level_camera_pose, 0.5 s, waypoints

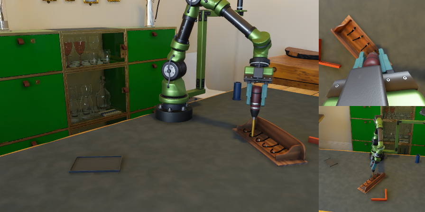R 337 295 1026, -13 93 -35, -94 0 33, 38. Camera 443, 0 29 96, 100 0 0
R584574506487593465406500533038

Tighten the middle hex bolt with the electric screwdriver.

R585574502484596479406492533000
